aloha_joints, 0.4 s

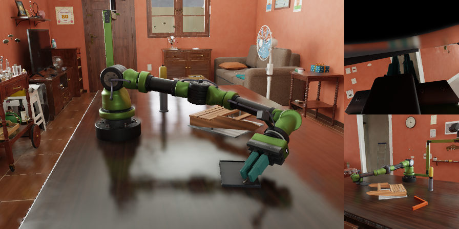R joints 16 98 -86 33 -116 -109 135, 349 -442 24, -72 -52 -46, 59 -81 0, 13. Camera 73 -1130 382, 11 96 -27, 99 -12 -2
[0.284, 1.705, -1.497, 0.578, -2.029, -1.898, 2.352, 0.14]

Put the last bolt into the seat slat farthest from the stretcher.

[0.287, 1.709, -1.496, 0.574, -2.028, -1.897, 2.355, 0.00]
